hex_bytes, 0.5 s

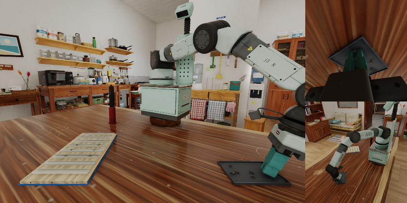R 332 250 351, -24 96 13, -46 0 -89, 6. Camera 270, 0 16 99, 100 -1 0

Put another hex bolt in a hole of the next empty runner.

7C681D79D7777FE621EE8
